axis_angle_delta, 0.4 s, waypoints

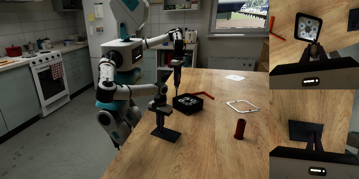R 375 -292 15, 0 0 -100, -96 27 0, 6. L 414 22 192, 0 -1 -100, -26 -97 1, 29. Base. Camera 588 -1168 650, -35 85 -39, 93 36 -5

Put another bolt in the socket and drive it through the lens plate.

right position: 0.0 0.0 -0.2; rotation: -0.45 0.89 -0.04 0.1; gripper: 0.8
left position: 0.0 0.0 0.3; rotation: 0.96 0.24 0.10 0.4; gripper: 0.0
base: 0.0 0.0 0.0
